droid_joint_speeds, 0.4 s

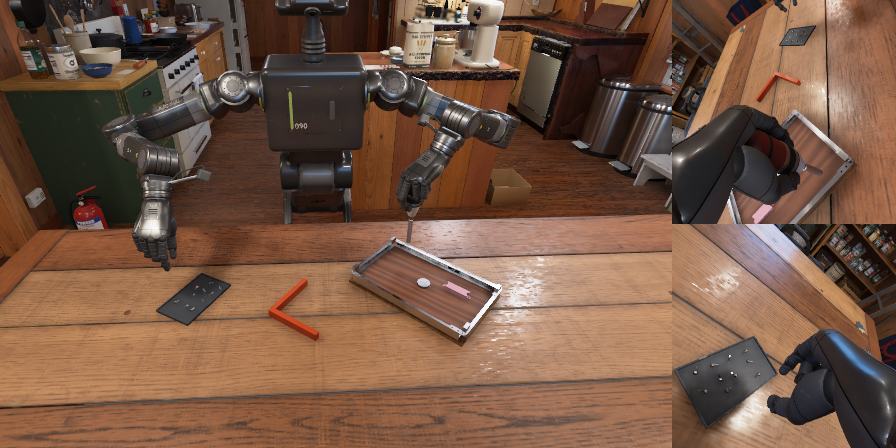R joints 37 70 -36 118 50 -68 43, 466 -340 103, 1 0 -100, 100 -1 1, 16, tips 15 26 125, 15 69 126, 6 43 74, -10 40 66, -21 39 60. L joints 38 70 -24 128 92 -74 -14, 361 236 176, -2 1 -100, -48 88 1, 26, tips 14 -25 124, 23 -66 125, 5 -67 125, -10 -43 56, -22 -42 51. Torso joints 249. Base. Camera 1194 1 658, -84 5 -54, 5 100 0

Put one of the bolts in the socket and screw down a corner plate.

[0.00, 0.00, 0.00, 0.00, 0.00, 0.00, 0.00, 0.25, 0.000, -0.069, -0.009, 0.003, 0.063, -0.009, 0.000, 0.000, 0.000, 0.000, 0.000, 0.000, 0.000, 0.000, 0.000, 0.00, 0.00, 0.00, 0.00, 0.00, 0.00, 0.00, 0.88, 0.000, 0.000, 0.000, 0.000, 0.000, 0.000, 0.000, 0.000, 0.000, 0.000, 0.000, 0.000, 0.000, 0.000, 0.000, 0.000, 0.000, 0.000, 0.000]
